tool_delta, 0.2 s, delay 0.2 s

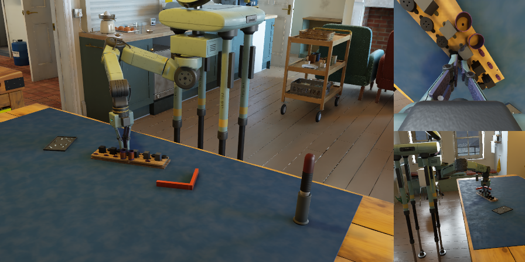R -288 659 1469, 3 100 -2, -81 1 -59, 6. Base. Camera 707, 1 37 93, 100 -2 0

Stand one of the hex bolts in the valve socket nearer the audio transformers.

R500499504500500500498
